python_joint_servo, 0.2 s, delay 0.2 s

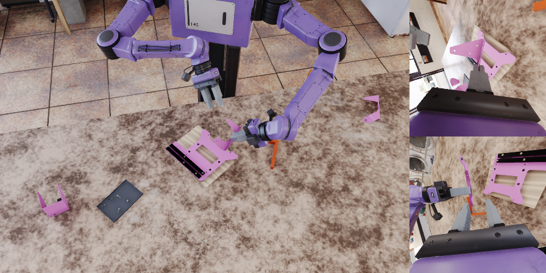R joints 76 23 100 118 21 86 86, 456 99 988, 50 47 -73, -8 -81 -58, 36. L joints 97 54 62 83 132 75 143, 534 195 912, -11 -76 -64, 27 60 -75, 1. Torso joints 737. Base. Camera 1251 250 1932, -56 -13 -82, -23 97 0
right.servo_j([1.322, 0.393, 1.739, 2.057, 0.374, 1.492, 1.493])
right.gripper.move(0.036)
left.servo_j([1.695, 0.942, 1.090, 1.442, 2.298, 1.301, 2.497])
left.gripper.move(0.001)
torso.move(0.737)
base.move(0.000, 0.000, 0.000)

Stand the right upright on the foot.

right.servo_j([1.262, 0.334, 1.748, 1.977, 0.347, 1.426, 1.550])
left.servo_j([1.687, 0.927, 1.099, 1.444, 2.317, 1.284, 2.510])
left.gripper.move(0.000)
